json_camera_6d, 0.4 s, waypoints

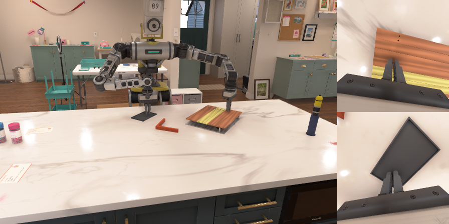R -135 3 1584, -2 94 34, -95 9 -30, 6. L 381 -19 1543, -2 94 33, -54 27 -79, 6. Base. Camera 559, 2 -94 -34
{"right": {"position": [-0.135, 0.003, 1.584], "rotation": [0.317, 0.327, -0.890, -0.948, 0.091, -0.304], "gripper": 0.006}, "left": {"position": [0.381, -0.019, 1.543], "rotation": [0.839, 0.196, -0.508, -0.544, 0.272, -0.794], "gripper": 0.006}, "base": [0.000, 0.000, 0.000]}

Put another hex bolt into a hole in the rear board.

{"right": {"position": [-0.135, -0.001, 1.585], "rotation": [0.317, 0.328, -0.890, -0.948, 0.090, -0.304], "gripper": 0.000}, "left": {"position": [0.381, -0.020, 1.543], "rotation": [0.839, 0.196, -0.508, -0.544, 0.272, -0.794], "gripper": 0.000}, "base": [0.000, 0.000, 0.000]}
